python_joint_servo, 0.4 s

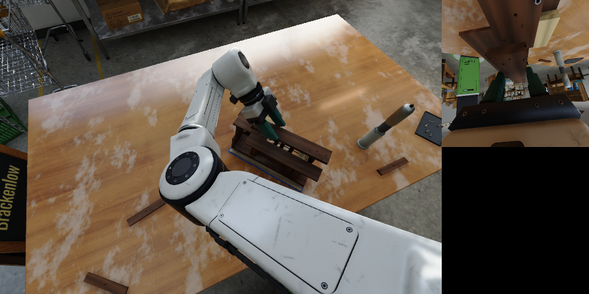R joints -37 57 91 65 -101 -96 116, 739 -118 201, -58 -41 -71, 58 -81 0, 46. Torso joints 575. Base. Head -24 62. Camera 501 169 717, 43 -19 -88, -41 -91 0
arm.servo_j([-0.650, 1.003, 1.590, 1.139, -1.768, -1.673, 2.019])
arm.gripper.move(0.046)
torso.move(0.575)
base.move(0.000, 0.000, 0.000)
head.move(-0.419, 1.081)

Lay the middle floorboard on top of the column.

arm.servo_j([-0.624, 0.984, 1.594, 1.104, -1.748, -1.661, 2.060])
arm.gripper.move(0.036)
